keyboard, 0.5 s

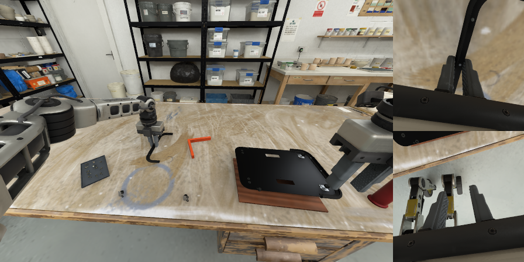R 281 220 154, -1 100 0, 99 1 -11, 34. L -206 422 510, -1 100 1, 99 1 -13, 13. Base. Head 14 34. Camera 472, 0 56 83, 100 0 0

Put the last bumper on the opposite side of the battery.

L> d81 r32 s35 x13
